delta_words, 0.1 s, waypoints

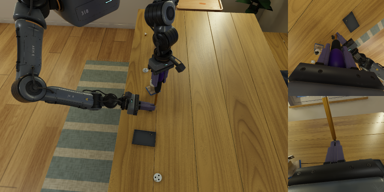R 42 812 510, 98 18 -5, -3 -9 -100, 2. L 62 629 526, -5 99 -9, -84 -9 -54, 34. Base. Camera 918, 0 81 58, 100 0 0

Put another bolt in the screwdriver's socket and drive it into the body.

R right 1 up 3 tipleft 1 open 2 L up 1 away 1 close 34 B500500500
